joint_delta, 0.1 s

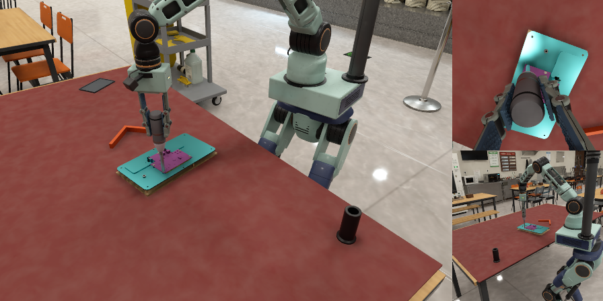R joints -3 41 -30 83 22 62 117, 573 -158 182, 0 1 -100, 53 -85 -1, 36. Torso joints 330. Base. Camera 1084 533 671, -63 -54 -56, -65 76 -1

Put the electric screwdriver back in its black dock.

R497493494485492522507484 B500500500
